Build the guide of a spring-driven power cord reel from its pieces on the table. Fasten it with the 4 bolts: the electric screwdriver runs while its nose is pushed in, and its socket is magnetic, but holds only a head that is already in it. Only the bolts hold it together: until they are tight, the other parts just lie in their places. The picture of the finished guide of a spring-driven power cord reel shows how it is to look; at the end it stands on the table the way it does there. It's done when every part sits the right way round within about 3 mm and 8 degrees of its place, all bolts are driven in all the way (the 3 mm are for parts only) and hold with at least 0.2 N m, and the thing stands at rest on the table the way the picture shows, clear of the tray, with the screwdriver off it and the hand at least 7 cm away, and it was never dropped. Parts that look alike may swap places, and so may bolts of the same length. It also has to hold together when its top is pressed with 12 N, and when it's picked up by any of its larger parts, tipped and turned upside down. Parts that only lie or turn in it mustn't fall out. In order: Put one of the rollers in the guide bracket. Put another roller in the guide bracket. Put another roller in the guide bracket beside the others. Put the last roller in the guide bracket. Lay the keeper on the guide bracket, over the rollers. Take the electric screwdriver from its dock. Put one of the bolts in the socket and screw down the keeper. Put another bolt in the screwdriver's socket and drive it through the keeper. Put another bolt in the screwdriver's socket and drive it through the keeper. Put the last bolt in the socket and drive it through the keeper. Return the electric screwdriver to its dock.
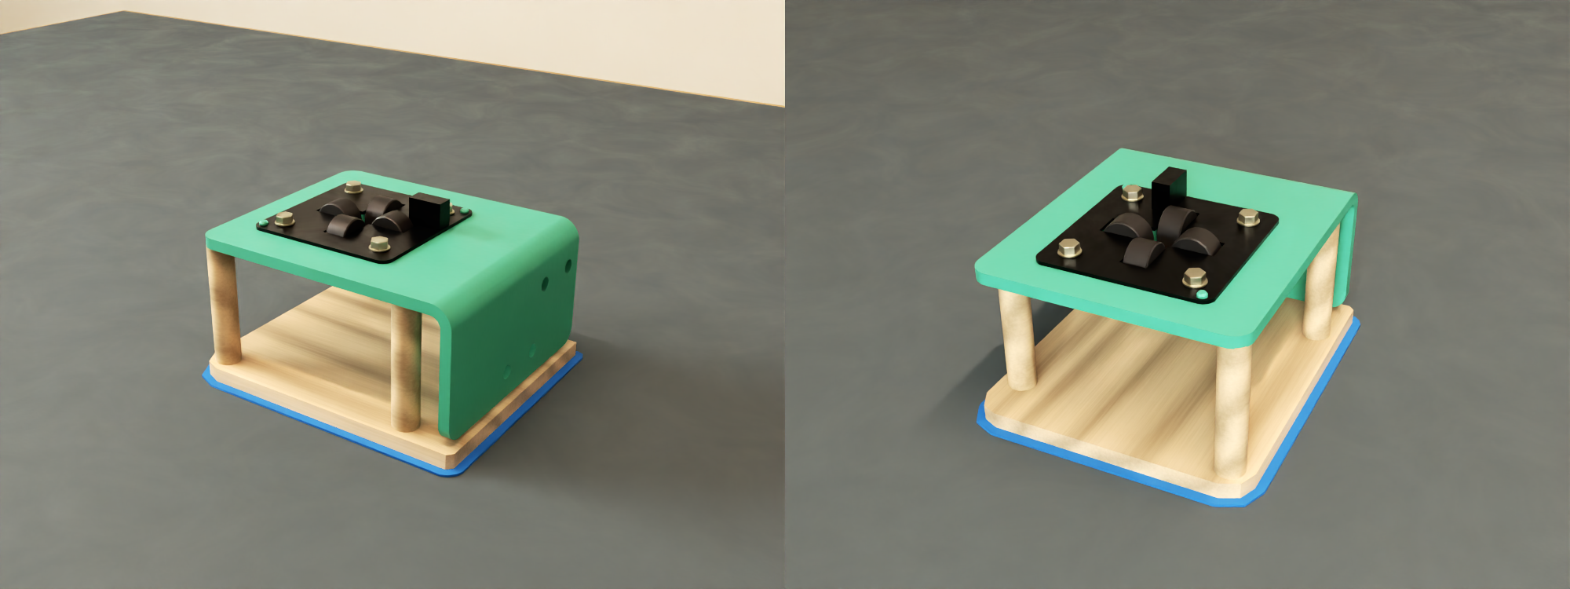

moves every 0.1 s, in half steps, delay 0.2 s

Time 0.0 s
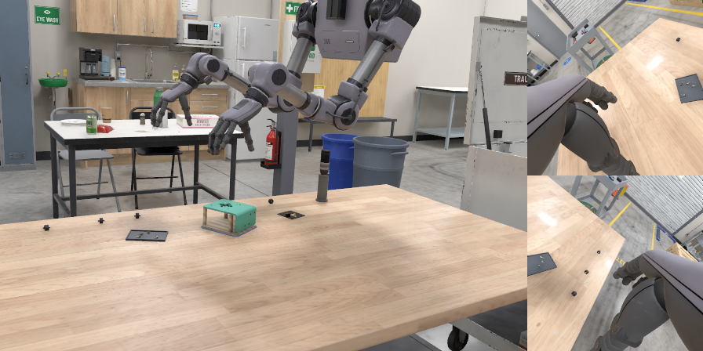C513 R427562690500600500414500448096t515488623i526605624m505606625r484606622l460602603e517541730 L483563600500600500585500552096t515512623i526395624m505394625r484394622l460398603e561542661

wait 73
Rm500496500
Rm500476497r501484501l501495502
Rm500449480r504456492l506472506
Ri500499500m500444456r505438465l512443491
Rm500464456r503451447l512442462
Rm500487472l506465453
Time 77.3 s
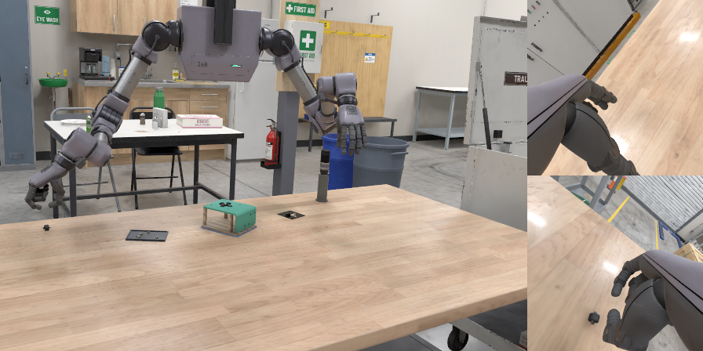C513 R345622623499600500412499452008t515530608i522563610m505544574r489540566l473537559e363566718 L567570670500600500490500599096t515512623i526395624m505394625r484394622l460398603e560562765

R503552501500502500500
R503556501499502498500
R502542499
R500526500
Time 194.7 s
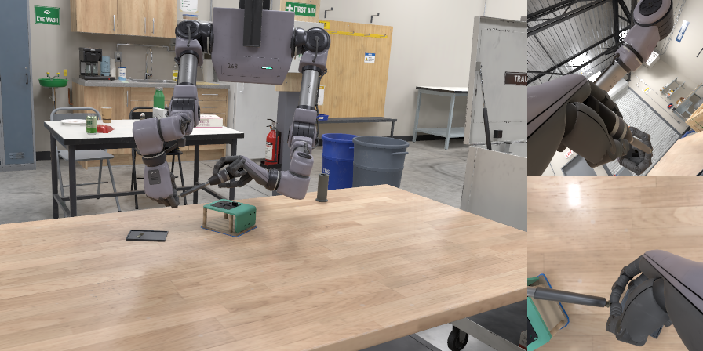C513 R443606618523564573507574433000t515540608i521552610m505544567r488541560l473539554e439551678 L474591624411541481543589488025t515472624i522432625m505432625r488457556l472460551e536569703

R502500499 Li500515495m499514494
R502498499 Li500515495m499514494
R503496501497500499500 Li500515495m499514494
R503498501489506497500 Li500514495m499514494
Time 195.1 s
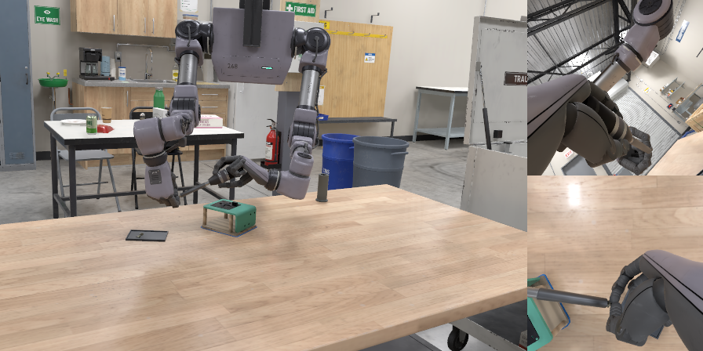C513 R444606618523564573507574433000t515540608i521552610m505544567r488541560l473539554e439551678 L474591624411541481543589488025t515472624i522432625m505432625r488457556l472460551e536569703

R503500501479510495500 Li500514496m499514495
R499500503472514494500 Li500514496m499514494
R499498503471514493500 Li500514496m499514494
R499498503471514493500 Li500515496m499514494
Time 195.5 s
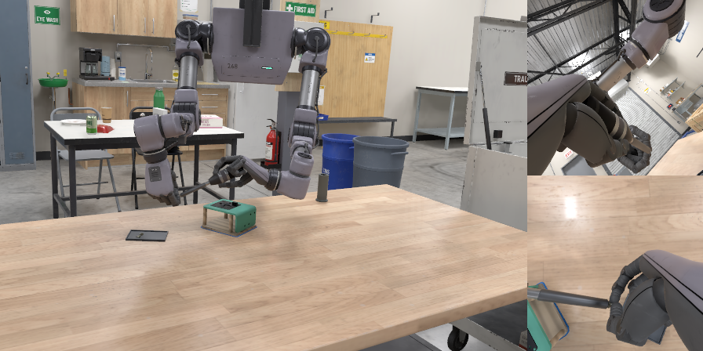C513 R444606618529573562504564423000t515540608i521552609m505544567r488541560l473539554e438558686 L474591624411541481543589488025t515472624i522432625m505432625r488457556l472460551e536569703

R499498503471514493500 Li500515496m499514494
R499500503471514493500 Li500515496m499514494
R500500504471514493500 Li500515496m499514494
R501500502471516493500 Li500515495m499514494
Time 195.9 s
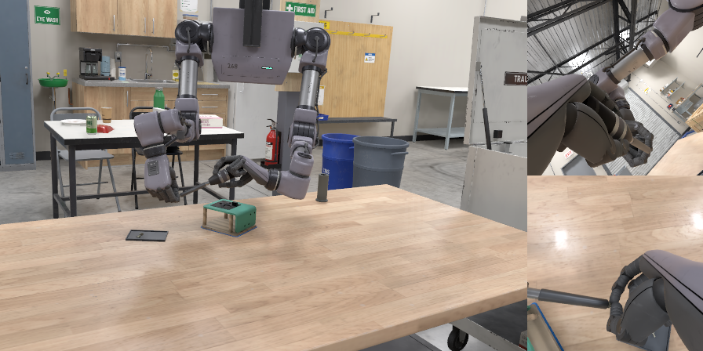C513 R444606617538582542499546411000t515540608i521552609m505544567r488541560l473539554e437566698 L474591624411541481543589488025t515472624i522432625m505432625r488457556l472460551e536569703

R501500502473516492500 Li500515495m499514494
R501500502471514493500 Li500515495m499514494
R499500503471514493500 Li500514496m499514494
R500500504471514493500 Li500514496m499514494
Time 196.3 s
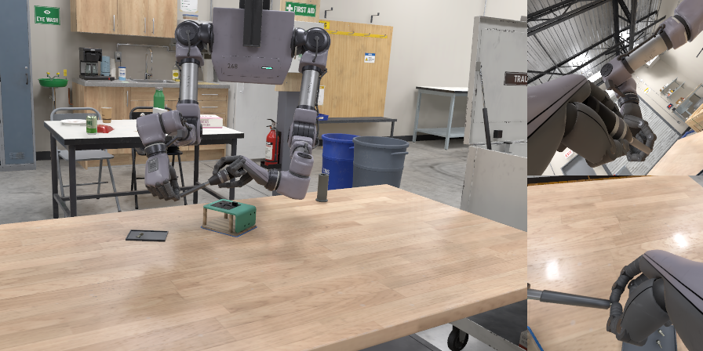C513 R445606617546587519491526404000t515540608i521552609m505544567r488541560l473539554e437572710 L474591624411541481543589488025t515472624i522432625m505432625r488457556l472460551e536569703

R499500503471514493500 Li500514496m499514494
R499500503471516493500 Li500514496m499514494
R499500503471516493500 Li500514495m499514494
R499502503471514493500 Li500514496m499514494
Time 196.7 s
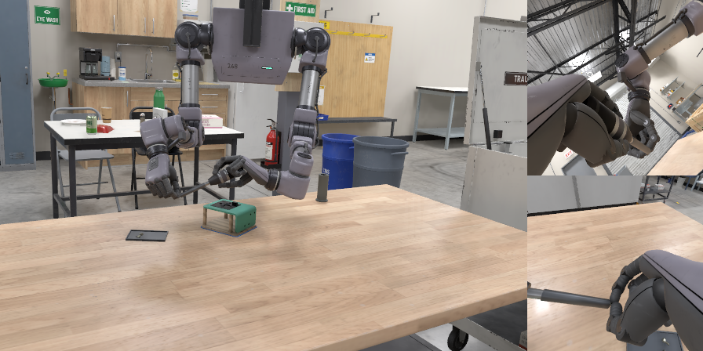C513 R445606617551586495481506402000t515540608i521552609m505544567r488541560l473539554e438575722 L474591624411541481543589488025t515472624i522432625m505432625r488457556l472460551e536569703

R499502503471514493500 Li500514496m499514494
R500502504470514495500 Li500514496m499514494
R500502504472514494500 Li500514496m499514494
R499500503482510496500 Li500514496m499514494
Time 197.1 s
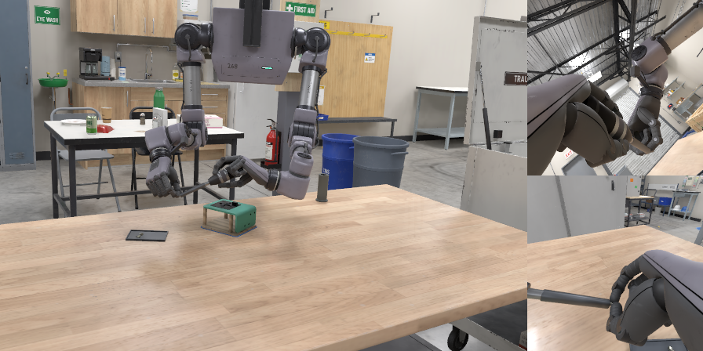C513 R445606617553580472471486405000t515540608i521552610m505544567r488541560l473539554e440577733 L474591624411540481543589488025t515472624i522432625m505432625r488457556l472460551e536569703

R499498498 Li500515496m499514494
R500498496 Li500515496m499514494
R502500495499500498500 Li500515496m499514494
R499502498 Li500514495m499514494
